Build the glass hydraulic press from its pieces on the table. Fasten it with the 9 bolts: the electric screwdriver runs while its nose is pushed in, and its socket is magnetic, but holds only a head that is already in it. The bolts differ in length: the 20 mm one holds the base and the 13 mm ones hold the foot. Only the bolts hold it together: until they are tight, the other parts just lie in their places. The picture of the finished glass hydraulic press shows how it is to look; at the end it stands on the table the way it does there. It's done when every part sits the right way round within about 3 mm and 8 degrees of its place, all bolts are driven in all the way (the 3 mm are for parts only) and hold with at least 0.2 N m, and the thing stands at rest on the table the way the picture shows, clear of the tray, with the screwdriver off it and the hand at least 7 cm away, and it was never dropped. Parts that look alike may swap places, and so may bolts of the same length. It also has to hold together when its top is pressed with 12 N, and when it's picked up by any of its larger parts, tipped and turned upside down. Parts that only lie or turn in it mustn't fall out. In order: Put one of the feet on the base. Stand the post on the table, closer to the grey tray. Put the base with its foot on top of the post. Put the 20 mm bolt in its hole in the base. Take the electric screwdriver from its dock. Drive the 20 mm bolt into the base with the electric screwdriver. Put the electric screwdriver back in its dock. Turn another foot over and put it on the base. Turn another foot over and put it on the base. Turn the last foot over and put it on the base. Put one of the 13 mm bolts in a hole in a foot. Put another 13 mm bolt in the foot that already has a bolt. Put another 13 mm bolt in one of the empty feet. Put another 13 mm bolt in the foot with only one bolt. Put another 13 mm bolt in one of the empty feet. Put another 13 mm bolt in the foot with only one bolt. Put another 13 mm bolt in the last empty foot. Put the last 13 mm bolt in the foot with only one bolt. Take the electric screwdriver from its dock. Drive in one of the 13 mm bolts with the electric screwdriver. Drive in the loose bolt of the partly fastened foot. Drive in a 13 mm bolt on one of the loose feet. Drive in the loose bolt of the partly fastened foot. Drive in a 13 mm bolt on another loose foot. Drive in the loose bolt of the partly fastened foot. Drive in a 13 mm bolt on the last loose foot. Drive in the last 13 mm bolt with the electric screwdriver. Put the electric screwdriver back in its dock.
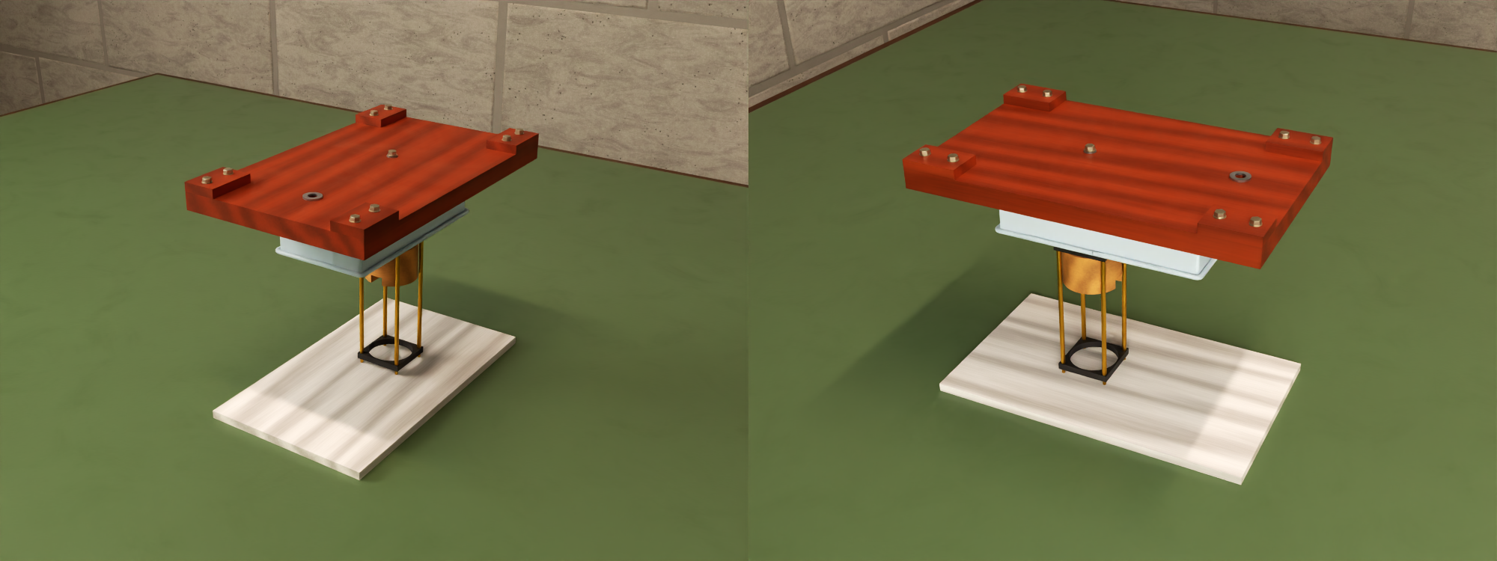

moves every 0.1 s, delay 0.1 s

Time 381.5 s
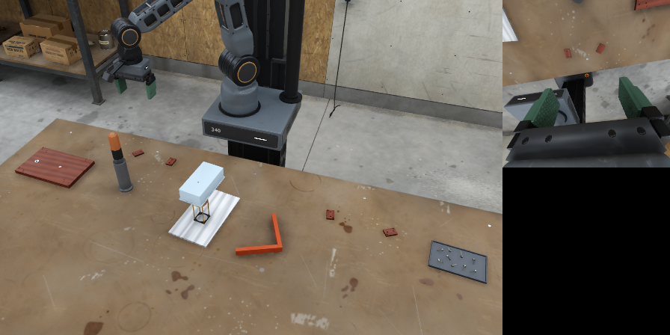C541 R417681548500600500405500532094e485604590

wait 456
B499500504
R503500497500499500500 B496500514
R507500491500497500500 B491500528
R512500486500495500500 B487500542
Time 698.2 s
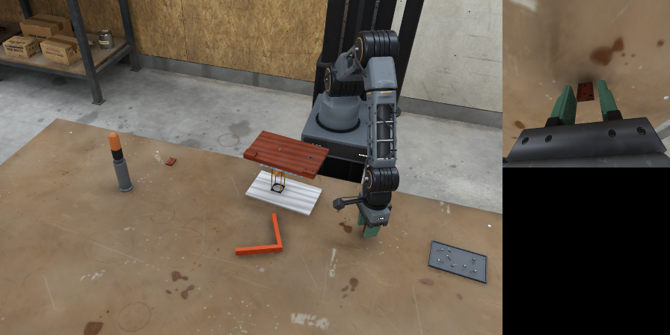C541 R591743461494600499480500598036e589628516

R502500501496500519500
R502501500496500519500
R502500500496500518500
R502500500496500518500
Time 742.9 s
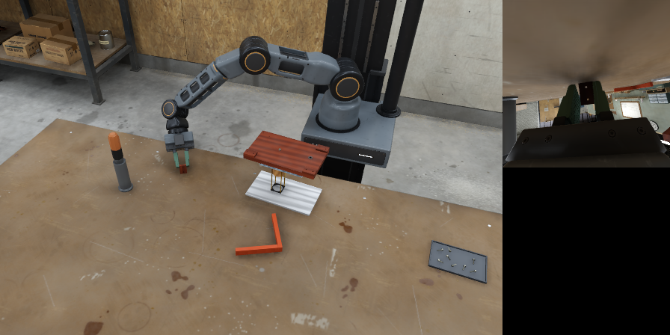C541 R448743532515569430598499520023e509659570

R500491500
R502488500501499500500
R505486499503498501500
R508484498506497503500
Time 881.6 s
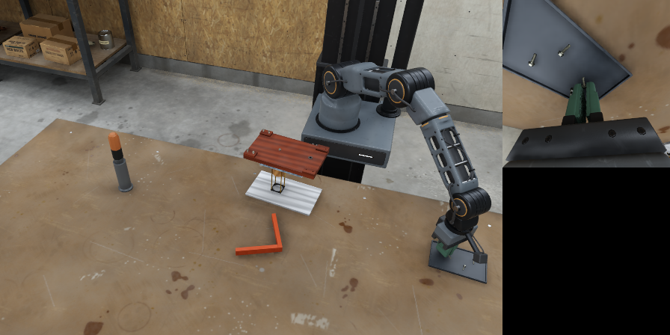C541 R642744443498600505410500456006e613651507

R487484511505497504500
R481482516507496507500
R476481519509495509500
R472480523510494509500
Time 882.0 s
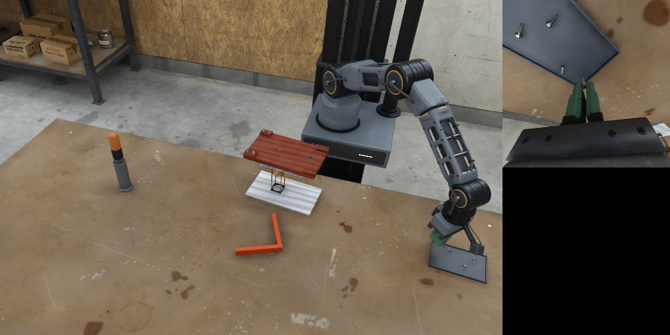C541 R635737448490599513413497452006e612646509

R469478525511494510500
R467476528512493511500
R466476529513493512500
R465475529514493513500
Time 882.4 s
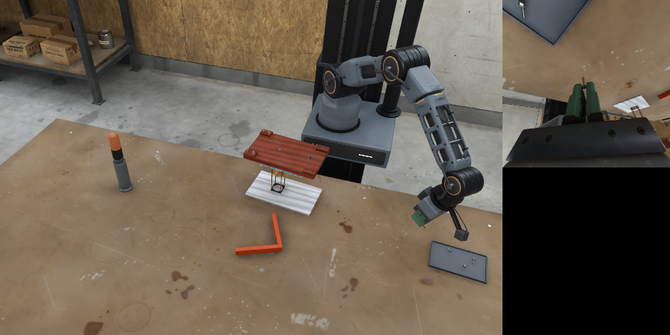C541 R622728459474593526418494443006e609638513

R463475529514492513500
R463475529514492512500
R462474530514493512500
R462473530514493513500
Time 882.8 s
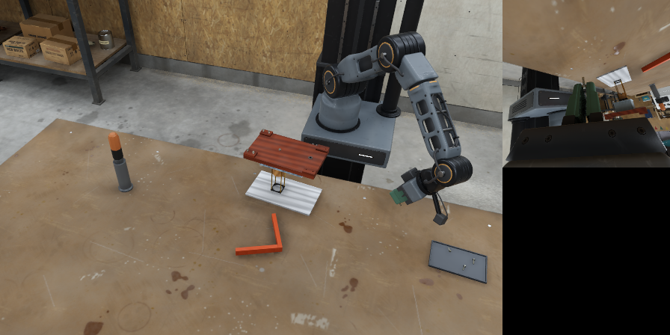C541 R607717472455580540427492433006e605631517

R462473530514493513500
R463473529514493512500
R464474528514493512500
R465475528514492513500
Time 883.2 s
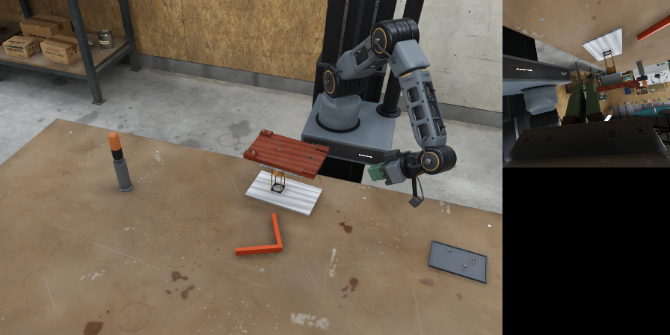C541 R591706484438562548435494424006e601624523

R466477527514493513500
R467478525514493512500
R468480523513493512500
R470482522513493512500
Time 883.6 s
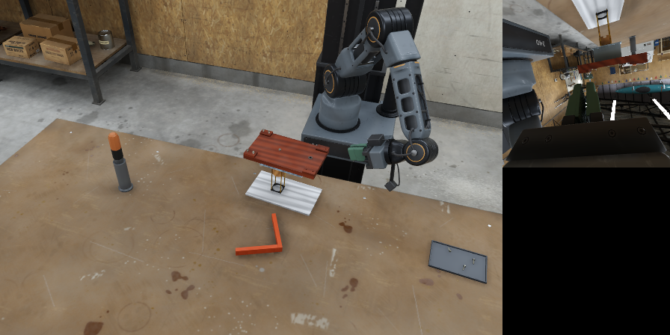C541 R577696496424540551444500417006e598619528

R473484520512494511500
R476488518511495510500
R479492516510495508500
R484497512508496507500
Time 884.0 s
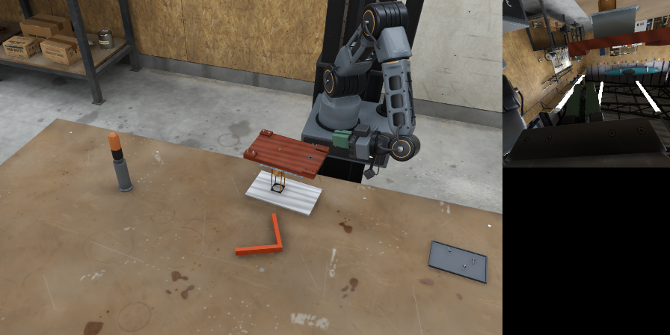C541 R566690504415519549451506413006e595616532

R489502508506497505500
R494509504
R498512502501499501500
R500511500
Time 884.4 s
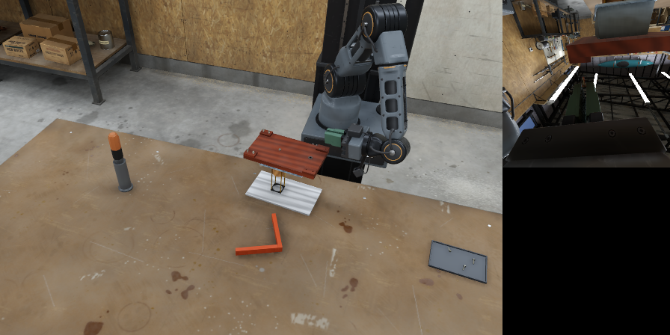C541 R561692507412511547454509412006e594617530

R500508500
hold
hold
hold
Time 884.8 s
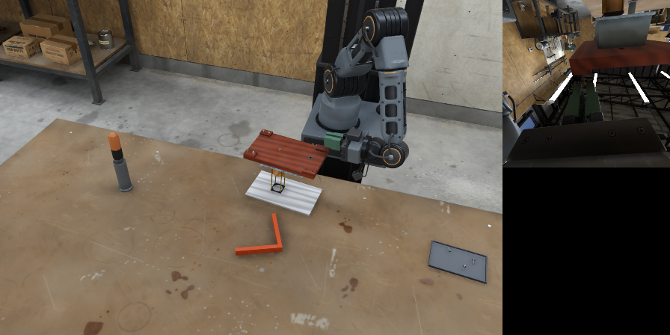C541 R561695507412510547454509412006e595618528

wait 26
R500502500
R500504500
R500505500
R500505500
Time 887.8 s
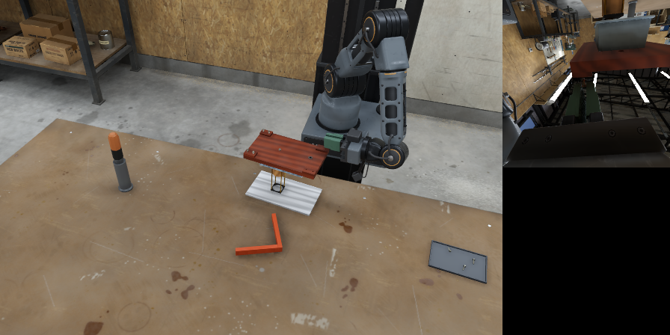C541 R561696507412510547454509412006e595619527

R500503500
hold
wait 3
R500501500
R500504500500500500514
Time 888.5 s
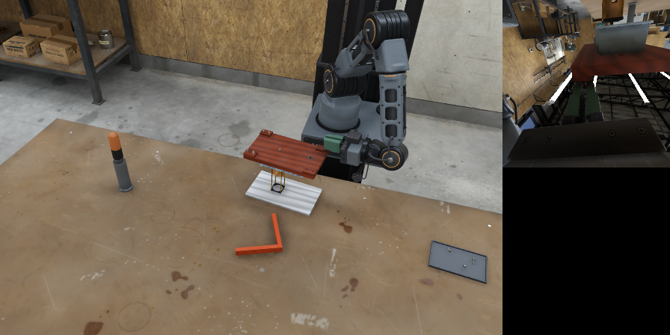C541 R561697507412510547454509412006e595619527

R500504500500500500505
hold
hold
hold
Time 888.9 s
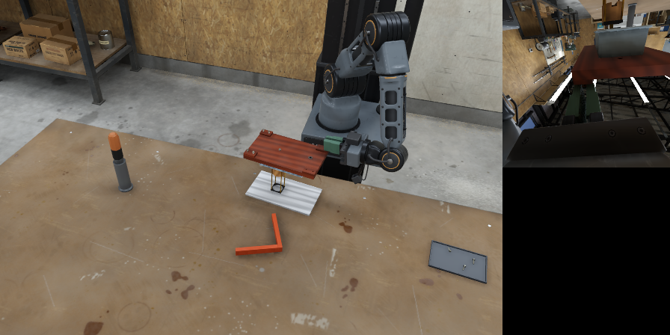C541 R561698507412510547454509412006e595620526

hold
hold
hold
hold
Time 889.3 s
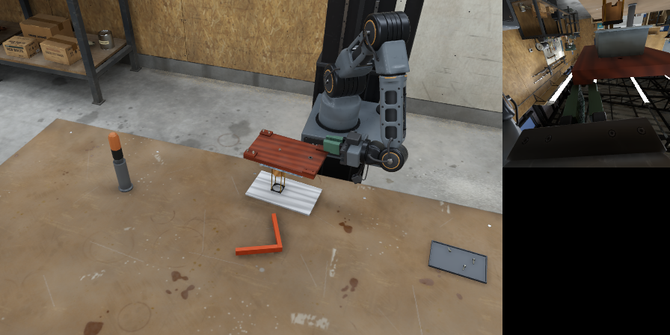C541 R561698507412510547454509412011e595620526

hold
hold
hold
hold
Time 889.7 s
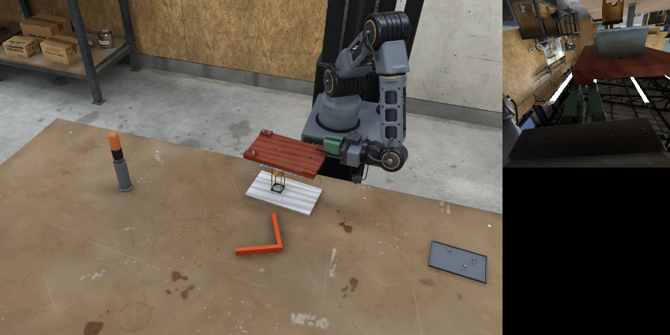C541 R561698507412510547454509412011e595620526

hold
hold
hold
hold
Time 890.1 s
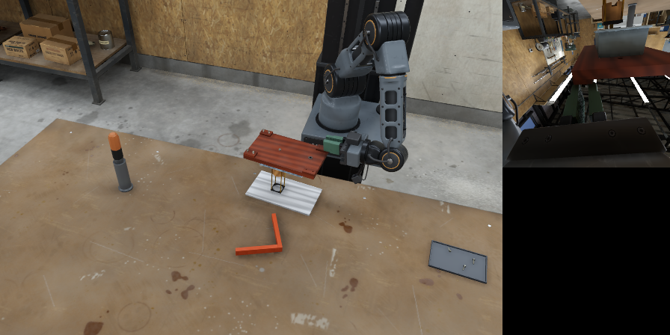C541 R561698507412510547454509412011e595620526

hold
hold
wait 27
R500499500
R501496499
